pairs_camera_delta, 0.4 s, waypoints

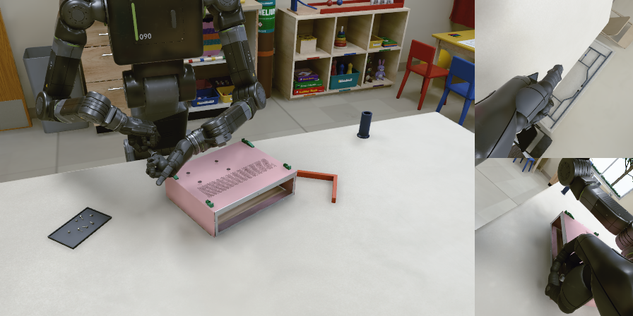R -270 -22 1311, 17 82 55, 90 -35 25, 0, tips 18 40 106, 19 52 108, 6 45 63, -10 43 56, -22 42 51. L -244 2 1092, -88 -15 -45, 20 -98 -7, 0, tips 66 -95 80, 22 -48 81, 5 -42 78, -11 -41 77, -30 -54 80. Base. Camera 792, 0 -85 -52

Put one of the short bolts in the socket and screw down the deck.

R: position x=+2 y=+0 z=-3 rotation rx=+0.0 ry=+0.0 rz=+0.0 grip=+1 thumb thumb_x=+1 thumb_y=+5 thumb_z=-3 index index_x=+1 index_y=-4 index_z=-2 middle middle_x=+0 middle_y=-1 middle_z=+1 ring ring_x=+0 ring_y=+0 ring_z=+0 little little_x=+0 little_y=+0 little_z=+0 | L: position x=+0 y=+0 z=+0 rotation rx=+0.3 ry=+0.1 rz=-0.1 thumb thumb_x=-2 thumb_y=-1 thumb_z=+0 index index_x=+0 index_y=+0 index_z=-2 middle middle_x=+0 middle_y=+0 middle_z=-4 ring ring_x=+0 ring_y=+0 ring_z=-2 little little_x=+0 little_y=+0 little_z=+0 | base forward=+0 left=+0 turn_left=+0.0
